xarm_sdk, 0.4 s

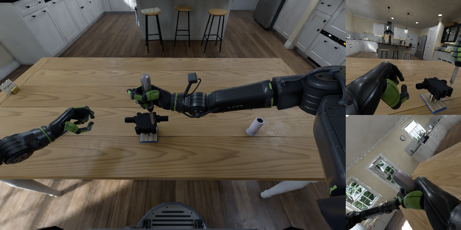R 406 140 288, -50 87 1, 87 50 4, 0, tips 35 65 102, 20 39 67, 6 38 67, -9 33 62, -22 32 59. L 435 308 155, 31 -76 -58, -92 -8 -38, 3, tips 18 -34 106, 18 -60 108, 7 -44 74, -10 -40 66, -21 -39 60. Base. Head 0 50. Camera 99 2 590, 64 0 -77, 0 -100 0
right.set_servo_cartesian([406.1, 140.4, 288.5, 78.9, -87.5, -139.0])
right.set_gripper_position(0)
right.move_thumb(34.6, 65.4, 101.5)
right.move_index(20.2, 39.2, 66.7)
right.move_middle(5.7, 38.4, 66.7)
right.move_ring(-9.4, 33.4, 62.4)
right.move_little(-22.1, 32.1, 59.3)
left.set_servo_cartesian([434.7, 307.9, 154.7, -146.5, -46.3, -110.5])
left.set_gripper_position(23)
left.move_thumb(17.5, -34.0, 106.1)
left.move_index(18.3, -59.7, 107.9)
left.move_middle(6.6, -43.5, 74.2)
left.move_ring(-9.7, -40.2, 66.0)
left.move_little(-21.1, -39.1, 59.8)
base.move(0.0, 0.0, 0.0)
head.move(0.0, 49.9)

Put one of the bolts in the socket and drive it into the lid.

right.set_servo_cartesian([402.2, 140.6, 279.4, 94.3, -87.4, -154.4])
right.move_thumb(34.1, 68.5, 100.0)
right.move_index(20.9, 44.2, 56.7)
right.move_middle(5.8, 45.4, 54.8)
right.move_ring(-10.4, 43.7, 53.7)
right.move_little(-22.1, 40.2, 49.3)
left.set_servo_cartesian([434.6, 307.8, 154.7, -146.5, -46.3, -110.5])
left.set_gripper_position(24)
left.move_thumb(17.4, -33.8, 106.2)
left.move_index(18.7, -59.7, 107.6)
left.move_middle(6.6, -43.9, 73.6)
left.move_ring(-9.7, -40.3, 65.3)
left.move_little(-21.0, -39.1, 59.9)
base.move(0.0, 0.1, 0.0)
